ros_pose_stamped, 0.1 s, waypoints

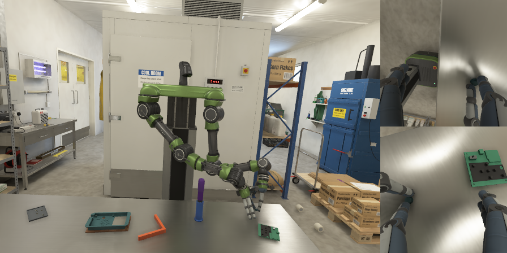R 428 433 789, 32 41 -86, 91 -39 15, 126, tips 0 -75 146, 12 74 147, -12 74 147. L 303 491 783, -12 -21 -97, 99 -1 -12, 126, tips 0 75 146, 12 -74 147, -12 -74 147. Base. Camera 1473 0 1433, -98 5 -17, 4 100 6
right_pose: {position: {x: 0.4276, y: 0.4330, z: 0.7893}, orientation: {x: -0.795, y: -0.544, z: -0.256, w: 0.082}}
right_gripper: {position: 0.1261}
right_thumb: {thumb_x: 0.0000, thumb_y: -0.0753, thumb_z: 0.1456}
right_index: {index_x: 0.0115, index_y: 0.0741, index_z: 0.1468}
right_middle: {middle_x: -0.0115, middle_y: 0.0742, middle_z: 0.1468}
left_pose: {position: {x: 0.3031, y: 0.4914, z: 0.7830}, orientation: {x: 0.702, y: 0.702, z: -0.117, w: 0.033}}
left_gripper: {position: 0.1261}
left_thumb: {thumb_x: 0.0000, thumb_y: 0.0751, thumb_z: 0.1456}
left_index: {index_x: 0.0115, index_y: -0.0741, index_z: 0.1465}
left_middle: {middle_x: -0.0115, middle_y: -0.0741, middle_z: 0.1465}
base: {forward: 0.0000, left: 0.0000, turn_left: 0.000}

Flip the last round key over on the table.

right_pose: {position: {x: 0.4272, y: 0.4304, z: 0.7898}, orientation: {x: -0.797, y: -0.542, z: -0.254, w: 0.083}}
right_thumb: {thumb_x: 0.0000, thumb_y: -0.0752, thumb_z: 0.1457}
right_index: {index_x: 0.0115, index_y: 0.0740, index_z: 0.1469}
right_middle: {middle_x: -0.0115, middle_y: 0.0741, middle_z: 0.1469}
left_pose: {position: {x: 0.3014, y: 0.4864, z: 0.7834}, orientation: {x: 0.707, y: 0.698, z: -0.114, w: 0.034}}
left_thumb: {thumb_x: 0.0000, thumb_y: 0.0752, thumb_z: 0.1454}
